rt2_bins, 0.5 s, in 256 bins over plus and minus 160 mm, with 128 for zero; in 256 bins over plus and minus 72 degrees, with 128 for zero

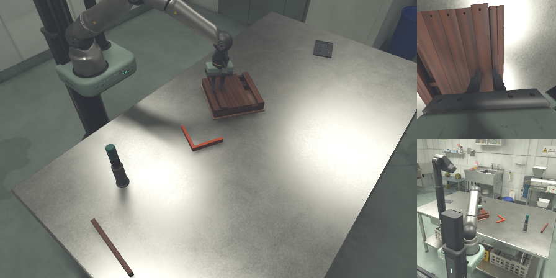R 594 264 66, -5 -7 -100, -58 -81 8, 26. Base. Camera 1249 -581 933, -42 51 -75, 77 64 0

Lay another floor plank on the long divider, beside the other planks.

0 127 127 125 134 124 128 255 128 128 128
